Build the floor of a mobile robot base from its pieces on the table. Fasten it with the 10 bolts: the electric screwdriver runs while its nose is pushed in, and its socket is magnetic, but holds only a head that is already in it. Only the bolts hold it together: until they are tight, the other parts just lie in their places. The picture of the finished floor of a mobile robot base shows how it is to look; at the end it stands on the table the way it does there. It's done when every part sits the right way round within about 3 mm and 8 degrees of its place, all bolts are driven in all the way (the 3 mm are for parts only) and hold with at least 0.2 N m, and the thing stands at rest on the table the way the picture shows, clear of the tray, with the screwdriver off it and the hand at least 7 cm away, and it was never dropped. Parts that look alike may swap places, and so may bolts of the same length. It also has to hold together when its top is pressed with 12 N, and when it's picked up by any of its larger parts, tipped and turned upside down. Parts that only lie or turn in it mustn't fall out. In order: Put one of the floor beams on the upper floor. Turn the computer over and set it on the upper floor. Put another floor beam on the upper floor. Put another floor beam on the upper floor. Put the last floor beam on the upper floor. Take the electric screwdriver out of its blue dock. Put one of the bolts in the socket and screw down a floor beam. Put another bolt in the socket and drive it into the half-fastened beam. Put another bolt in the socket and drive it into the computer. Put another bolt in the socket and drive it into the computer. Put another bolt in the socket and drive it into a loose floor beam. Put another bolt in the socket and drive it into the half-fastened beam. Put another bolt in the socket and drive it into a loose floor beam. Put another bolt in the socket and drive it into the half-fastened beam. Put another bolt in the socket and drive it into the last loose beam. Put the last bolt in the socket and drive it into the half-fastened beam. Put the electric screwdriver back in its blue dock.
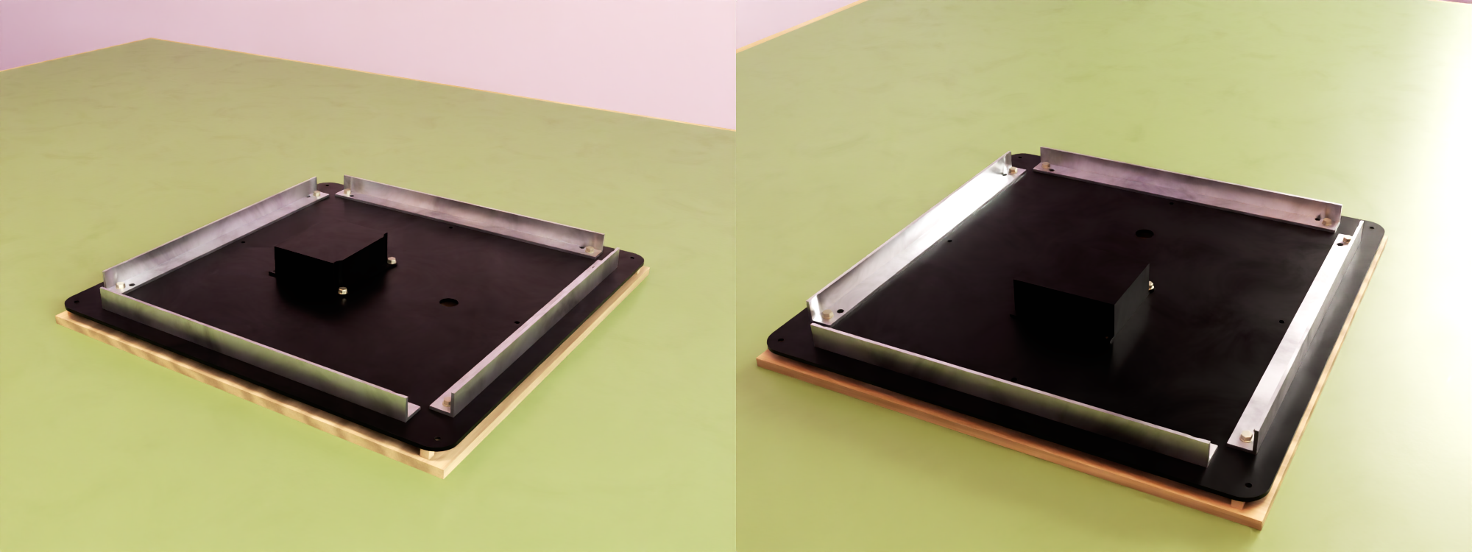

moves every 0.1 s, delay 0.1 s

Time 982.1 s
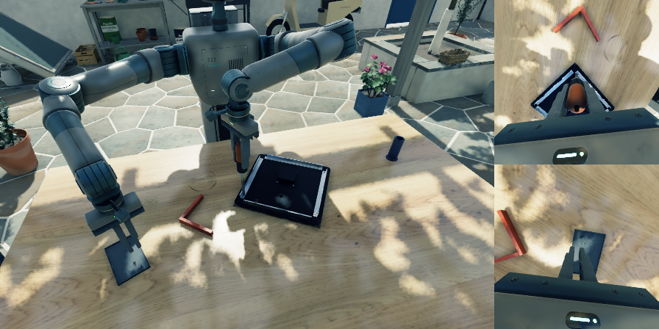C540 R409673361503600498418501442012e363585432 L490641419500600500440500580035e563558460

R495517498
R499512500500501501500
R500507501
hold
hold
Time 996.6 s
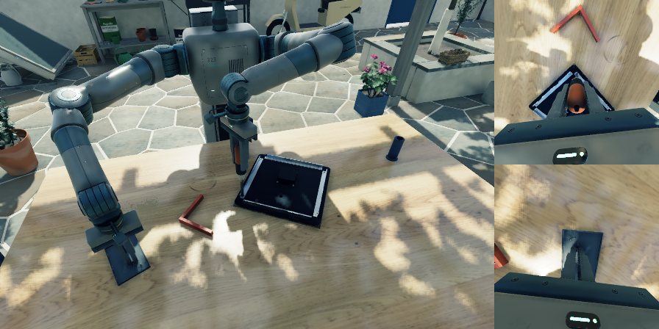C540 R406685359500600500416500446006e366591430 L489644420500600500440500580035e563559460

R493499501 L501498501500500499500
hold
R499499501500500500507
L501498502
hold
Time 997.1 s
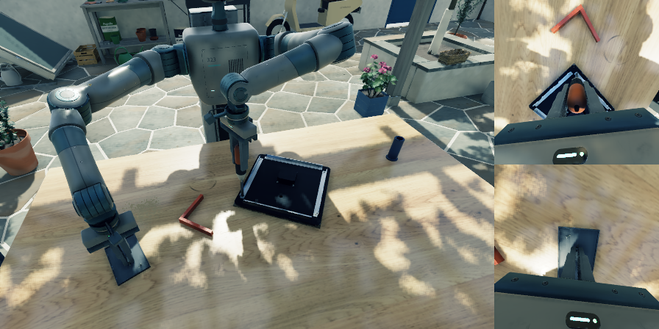C540 R404685358500600500416500446006e365591430 L489644420500600500440500580035e563559460

hold
hold
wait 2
R501497502
R501495502
R500491502499500499500
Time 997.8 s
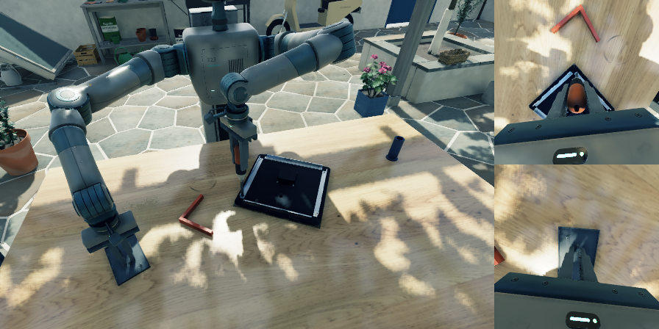C540 R404684359500600500416500446013e365591430 L489644420500600500440500580035e563559460

R499488503497500499500
R498485504495500497500e486491508
R498485505493500496500 Le497500499
R498487505494500496500
R499490504495500497500
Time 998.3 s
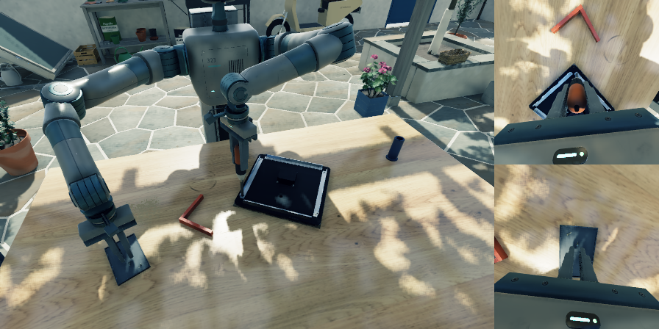C540 R403680359504600493416499446013e359587434 L489643420500600500440500580035e563559460

R500494503
hold
hold
hold
hold
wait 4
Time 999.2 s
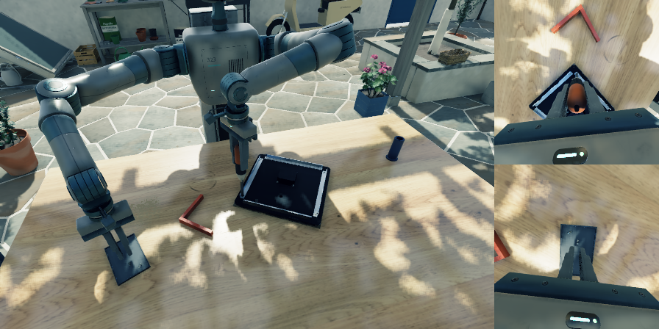C540 R403679360505599491416500446013e356587436 L489644420500600500440500580035e563559460

hold
hold
hold
hold
hold
hold
hold
hold
hold
L501499501
L501500501
L501501501
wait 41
R501499501
R502500499 L501503502
R504501496 L501505502
R507504492 L502506502
R509506489 L502505502
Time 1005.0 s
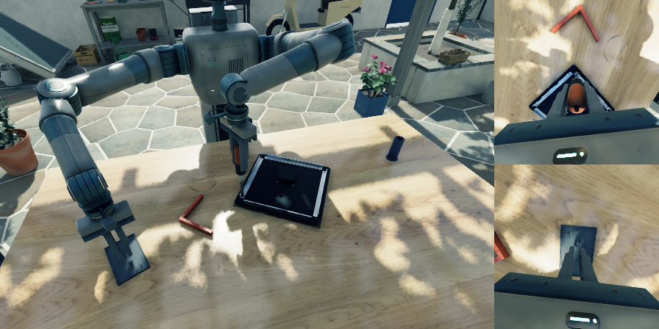C540 R404679359505599491416500446013e358587434 L489644420501600500440500580035e563559460

R510508487 L502505502
R510509488
R507509491
R505509494 L501505501
R502507497
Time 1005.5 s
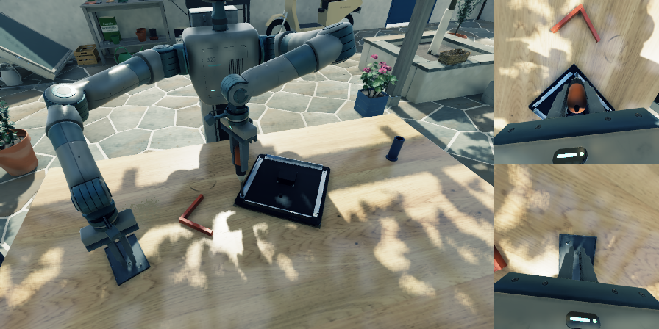C540 R407683354505600492416500446013e364590431 L489645420500600500440500580035e563560460

R501505499
L501505502
hold
hold
hold
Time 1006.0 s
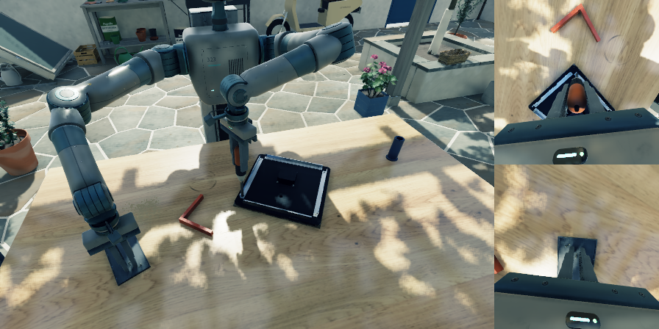C540 R407685354505599491416500446013e365591431 L489645420501600500440500580035e562560460

L502505501
hold
hold
hold
L501505502
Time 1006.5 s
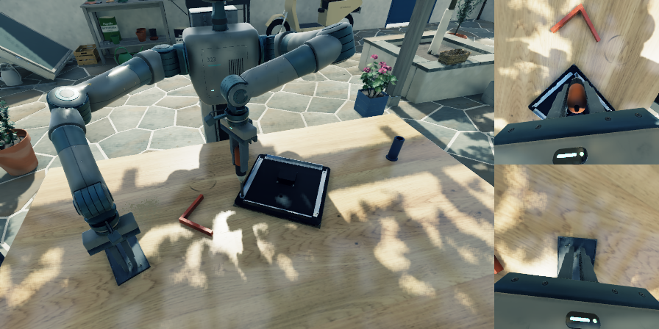C540 R407685354505599491416500446013e365591431 L489645420500600500440500580035e563560460

hold
hold
hold
hold
hold
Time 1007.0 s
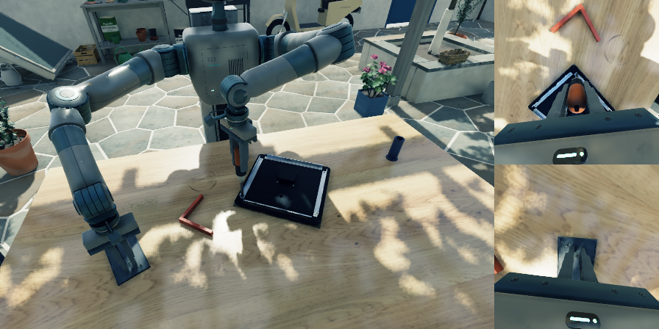C540 R407685354505600491416500446013e365591431 L489645420500600500440500580035e563560460

hold
hold
hold
hold
hold
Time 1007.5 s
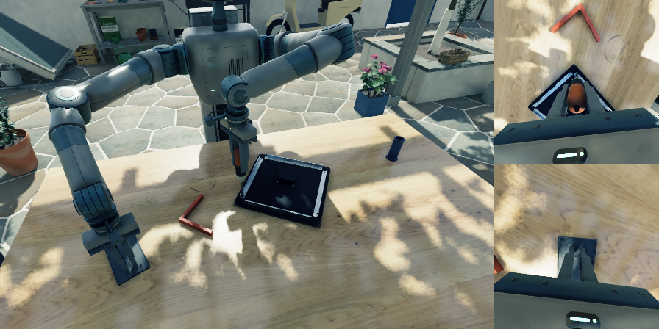C540 R407685354505600491416500446013e365591431 L489645420500600500440500580035e563560460

hold
hold
hold
hold
hold
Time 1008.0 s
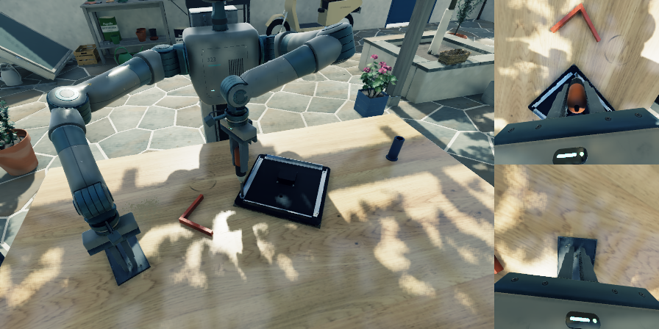C540 R407685354505600491416500446013e365591431 L489645420500600500440500580035e563560460

hold
hold
hold
hold
hold
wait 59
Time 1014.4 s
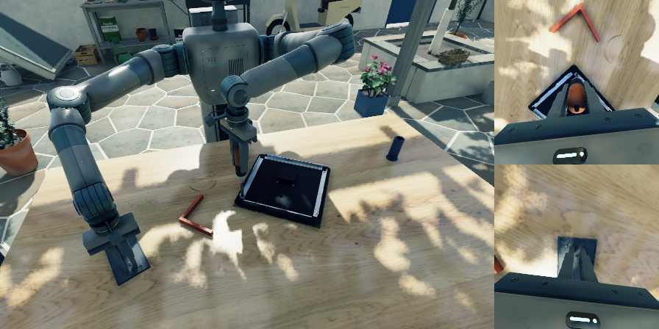C540 R407685354505600491416500446013e365591431 L489645420500600500440500580035e563560460

hold
hold
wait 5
R501499501499500500487
hold
hold
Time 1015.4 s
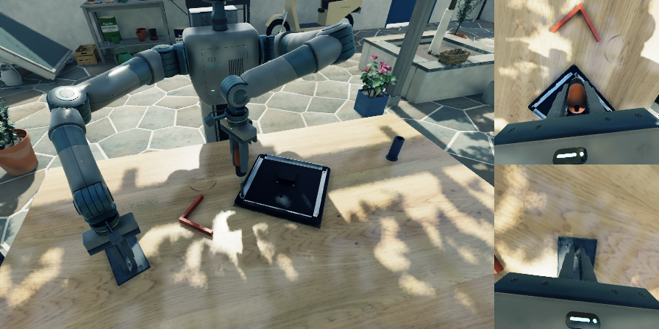C540 R407685354505599491416499446001e365591431 L489645420500600500440500580035e563560460

hold
hold
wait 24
R500498501
R500496501 L501502501
R500490501 L501499501
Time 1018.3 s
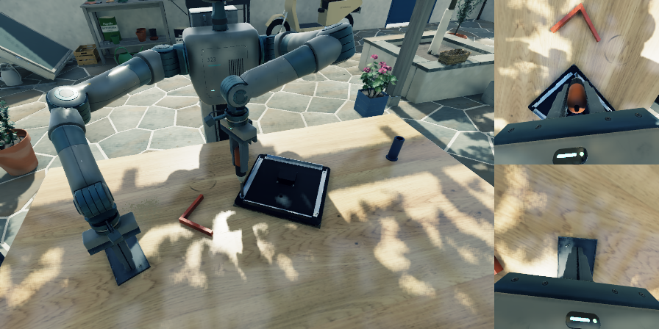C540 R407685354505599491416499446002e364591431 L489645420500600500440500580035e563560460

R501483502 L501496502
R503477503501501500500 L501489502
R507474507503502501500 L502481502
R513475513505505502500 L503471502
R521478520508508504500 L503462502500502500500
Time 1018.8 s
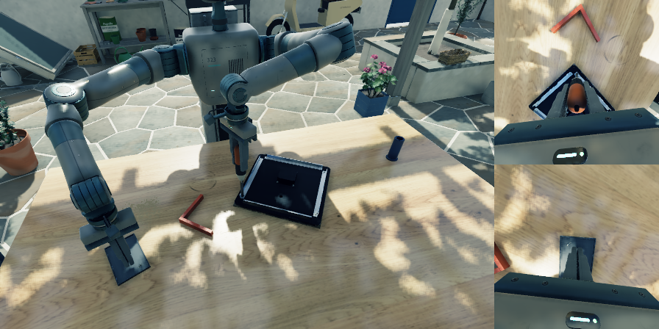C540 R408678354505600492415500447002e364587431 L490642420501600500440500580035e563558460

R528484527510512506500 L504462503500505500500
R536488531513514507500 L505466505500508500500
R540492534515516507500 L507471507500511500500
R541494536517517506500 L509475508500512500500
R542494538517517506500 L510478509500513500500
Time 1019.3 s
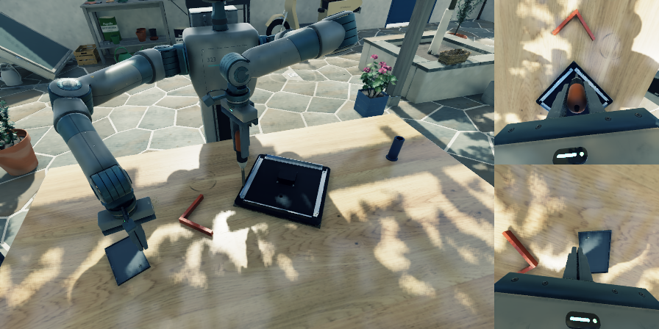C540 R421672365497600508407500463002e376583426 L491629421501600500448500585035e565552464

R543493540517517505500 L511479509500514500500e510493507
R544492540517517504500 L510480509500514500500
R544492540518517503500 L511481509500514500500
R544492540518517502500e534507491 L511483509500514500500
R544491539518517501500 L510483509500514500500
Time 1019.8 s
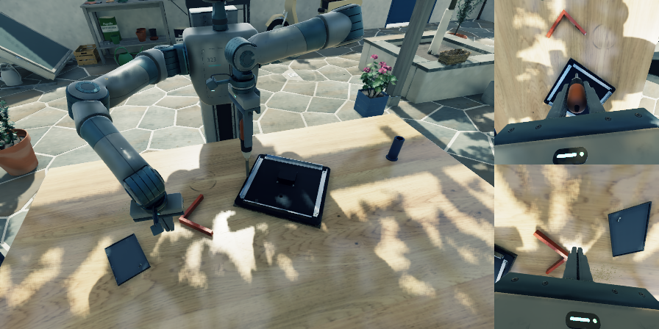C540 R438670381495594533401500487002e389585422 L495621424501600500465500594035e569549467

R544491539517517500500 L510483509500514500500
R544491538518517499500 L510483509500514500500
R545491538518517499500 L509485509500514500500
R546491537518517498500 L509486508500514500500
R547491537517518497500 L510487508500514500500
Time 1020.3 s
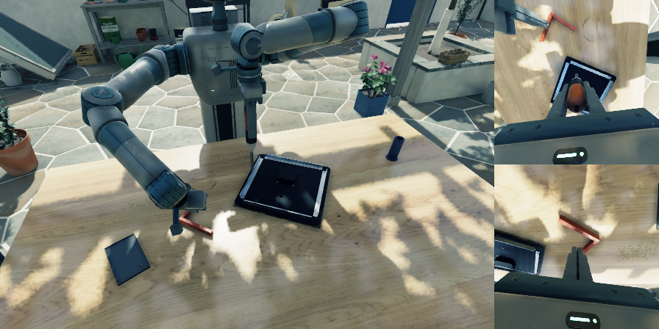C540 R458666398507582557401499514002e397589421 L499615428501600500487500599035e573547469

R547491537517518496500 L511488509500514500500
R547490536517517495500 L510489510500514500500
R548490536517517494500 L511490510500514500500
R549490536517517493500 L511491509501514500500
R550490535516518492500e496519501 L511492508501514500500
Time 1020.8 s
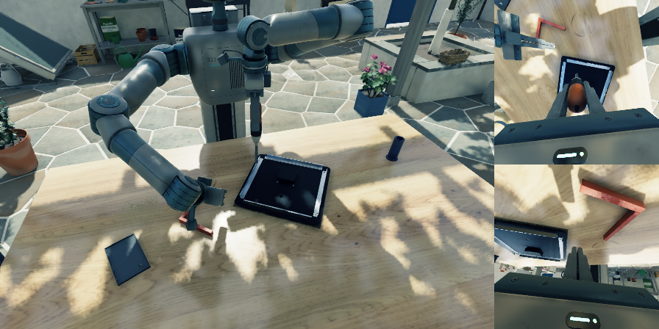C540 R475663411525567570406499535002e397596421 L503611431501600500505500600035e578548472

R550490535516518491500 L510492508500514500500e509502505
R550490534515518491500 L510493509500514500500
R549490533515518490500 L509493509500514500500
R548490531514518489500 L509495509500513500500
R544491528513517489500 L510498507500512500500
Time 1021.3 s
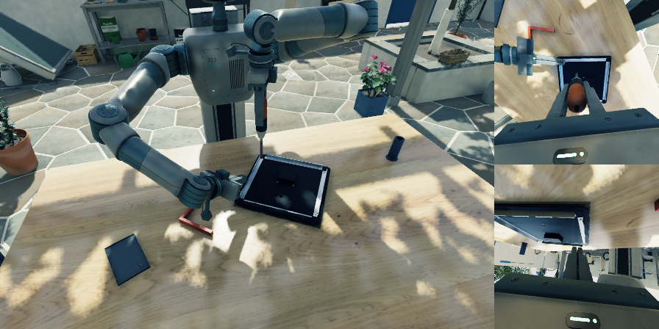C540 R496660425550547573418499557002e394604422 L507609434501600500525500597035e582548474

R539492525511515490500 L510502506500510500500
R532493521509513492500 L509507504500508500500
R523494516506509494500 L508510502500505500500
R514496511504506496500 L506511501500503500500
L504509501
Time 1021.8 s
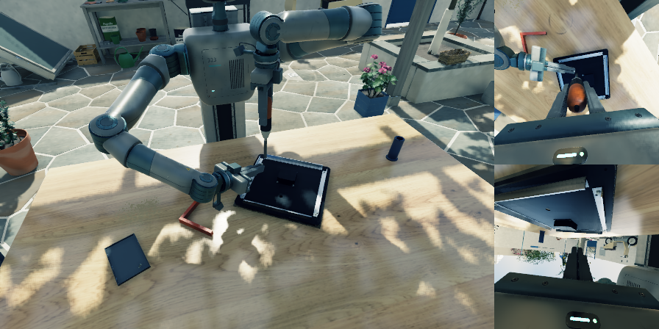C540 R509657434567530568429499571002e390612424 L511612435501600500537500593035e586551475

L502506501
hold
hold
L500498501
hold
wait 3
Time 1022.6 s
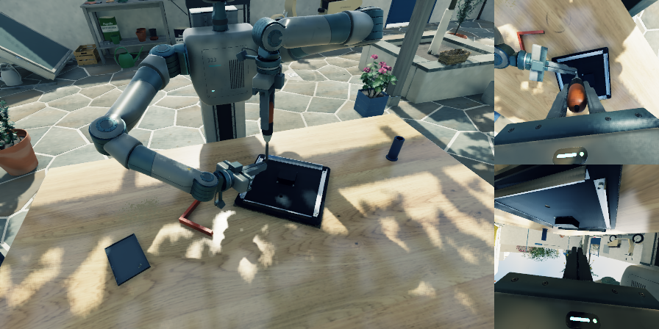C540 R510657435569529567430499572002e390612424 L512614435501600500537500593035e586553475

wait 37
L498498502
L495499503
L493500503
L494500502e496499498
L497501501
L499502501
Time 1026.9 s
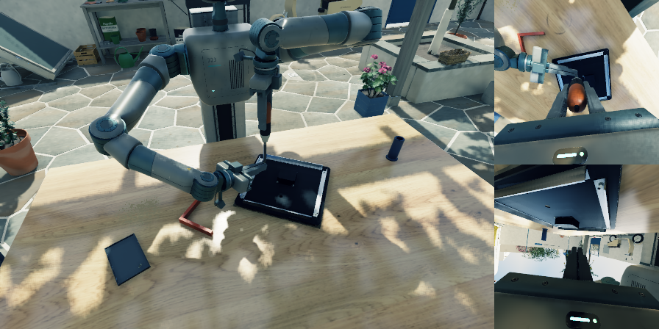C540 R510657435569529567430499572002e390612424 L510615435501600500537500593035e585552474

R500498501 L500502501500497500500
L500502502500492500500
L500501501500480500500
L500500501500462500500
L500500501500446500500e497486505
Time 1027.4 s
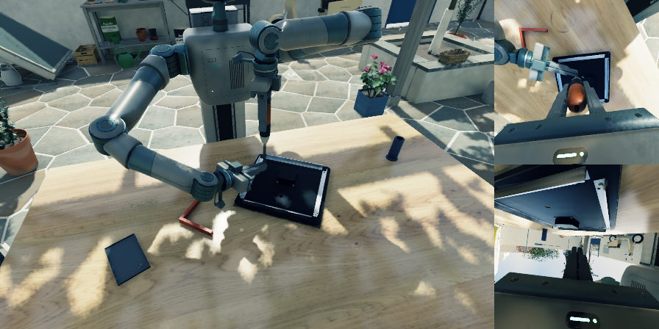C540 R510657435569529567430499572002e390612424 L510616435501600500519500598035e585552474

L500500501499437500500
L500500501499434500500
L500499501500433500500e495481507
L501498500500443500500
hold
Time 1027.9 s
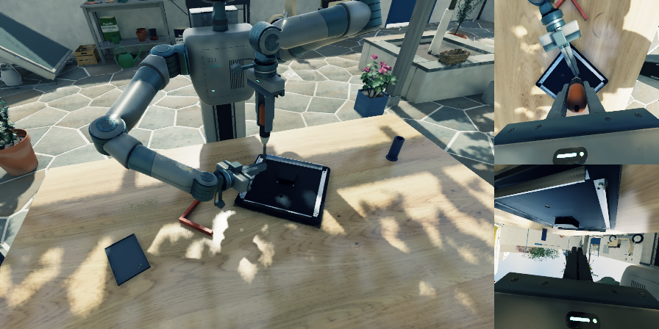C540 R510657435569529567430499572001e390612424 L510617435500600500435500576035e583544477

L500498501500494500500
L500499502500524500500
L500499502500546500500e504516493
L500499502500559501500
L500499502500564501500
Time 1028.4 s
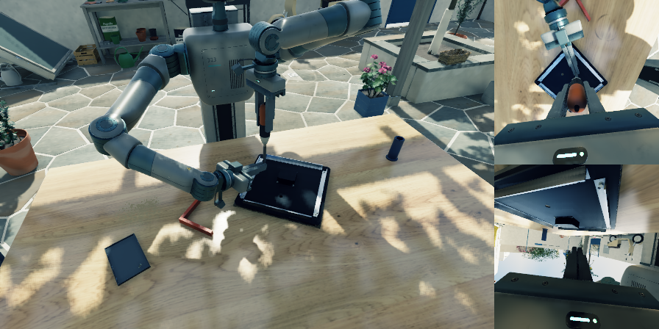C540 R510657435569529567430499572001e390612424 L510617435501600500459500591035e584546476

L500499502500566501500e504522492
L500499502500554500500
L500498502500528500500
L500498502500506500500
hold
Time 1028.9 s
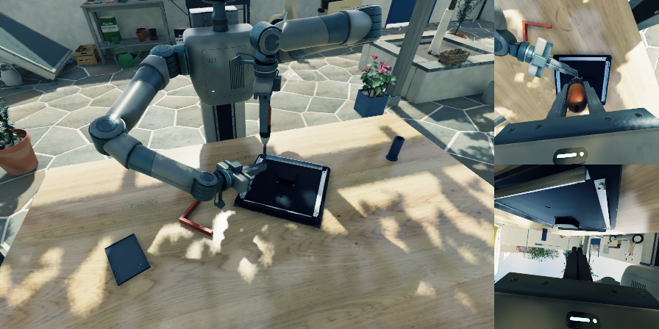C540 R510657435569529567430499572001e390612424 L510617435500600500519500598035e585552474

L500498501
hold
L500498501500499500500
hold
hold
hold
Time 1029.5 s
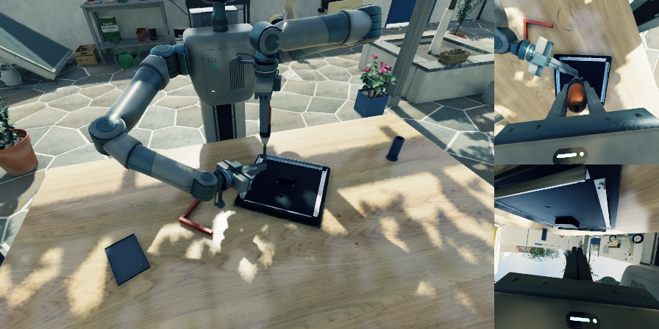C540 R510657435569529567430499572001e390612424 L510616435500600500516500599035e585551475

hold
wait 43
R500500501500500500514
R500500501500500500508
hold
hold
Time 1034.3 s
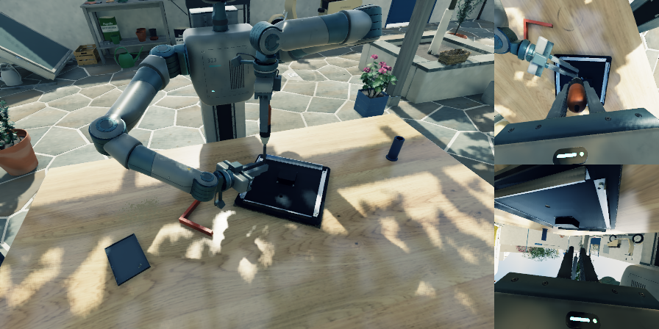C540 R510657435569528567430499572008e390613424 L510617435500600500516500599035e585551475

hold
R498499500
R495500497
R489501492499499500500
R483502488499497500500 L500498502
R478503484498493501500 L500500506
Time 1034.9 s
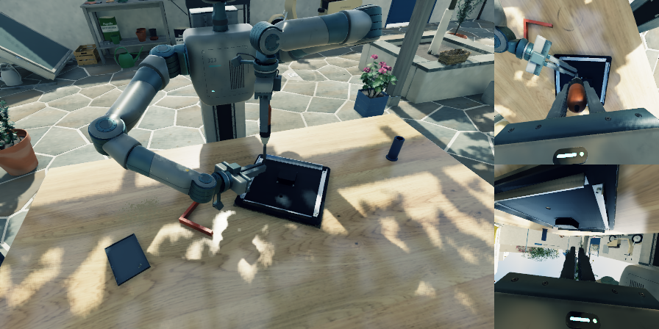C540 R508657433568529568430500571008e389613424 L510617435500600500516500599035e585551475

R475504483497489503500 L501502511
R474503484496485504500 L503505521
R475503485494481505500 L505509532
R475503487493478505500 L506514545
R475502487493476505500 L507520556e520503513
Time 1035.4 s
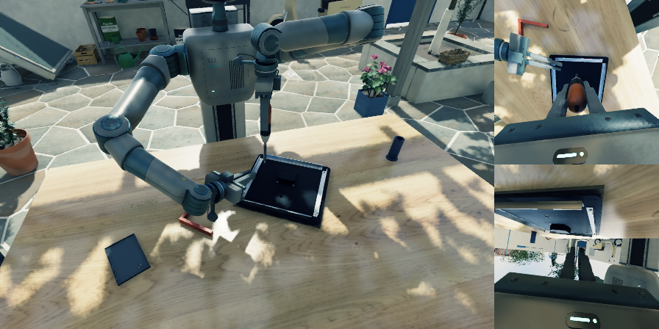C540 R497659425551536578416500555008e397610422 L511620444500600500516500599035e589552477

R474503487492476504500 L508523563
R474503487492476504500 L508524566
R473502486492476503500 L507523561
R474502486492475503500 L506523553
R473502486491475503500 L504524540e507508502
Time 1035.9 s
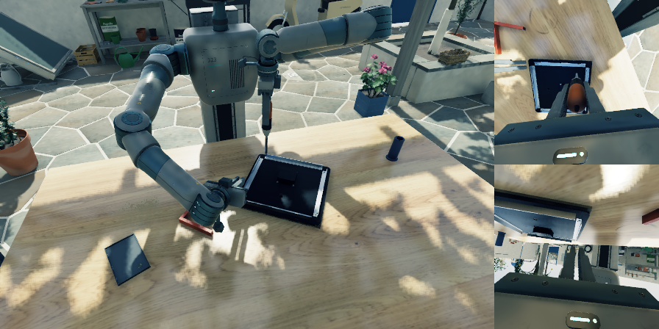C540 R487661419522547586403500524008e414606420 L513630468500600499516501599035e596554482

R474502486491475502500 L502524529
R474502485491476501500e543486502 L501522518
R475503485491476501500e545478503 L500518510
R475503484491476500500e545472504 L500513505
R474502482491476500500e542473505 L501509503
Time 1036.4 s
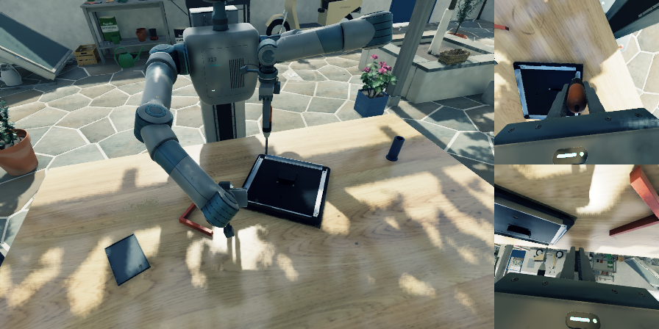C540 R477663413493557582400500491008e430598421 L514639476500600500516500599035e597558481

R474501481491476499500 Le501505499
R474500481491476498500 L500500501
R475500481491476497500
R475503482491476497500
R475503482491476497500
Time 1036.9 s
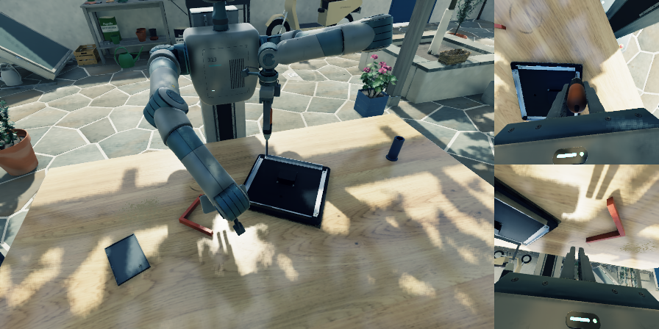C540 R467663404469567568409500459008e438590422 L514641476500600500516500599035e597559481

R475502482492476496500
R475501481492476495500
R476502481493476495500
R477502480493476495500
R478502480494476494500
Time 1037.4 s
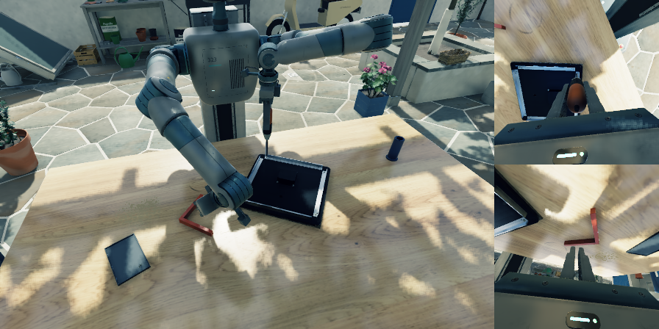C540 R457665396454575547428499431008e434581422 L514641476500600500516500599035e597559481

R479502479494476493500
R479502479494476493500e475490498
R480502479495476493500
R480502479495477492500
R480501479496477492500
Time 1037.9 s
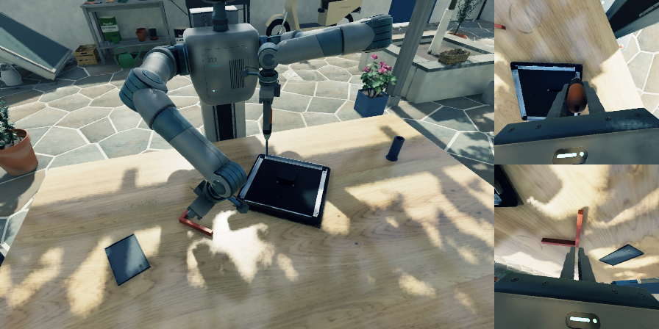C540 R449666387450583525455499410008e424575421 L514641476500600500516500599035e597559481

R481500480497477492500e465498498
R482500481497476492500
R482500481498476492500
R482501481498476491500
R482501481499477491500
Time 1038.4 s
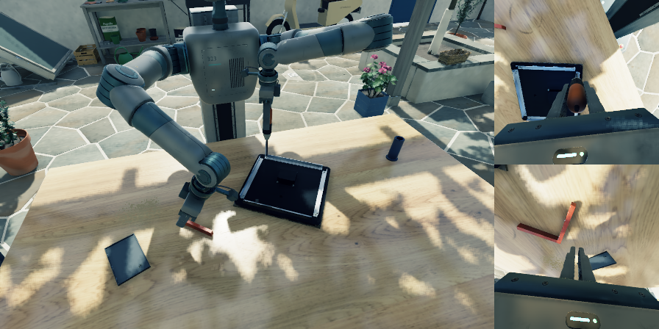C540 R442667378455589505488499401008e409572421 L514641476500600500516500599035e597558480

R482500481499477491500
R482500482500477491500
R483501482501476491500
R483502483501476492500
R482502483502476492500
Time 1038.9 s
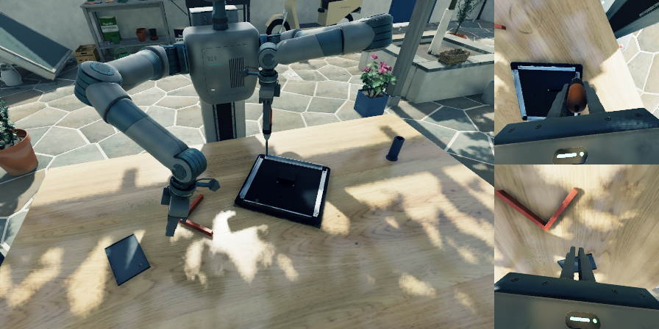C540 R434668369468594492525500403008e394571423 L514641476500600500516500599035e597558480

R482501483502477492500
R482500483503477492500
R483501483503477492500
R483501484504476492500
R484501484504476492500
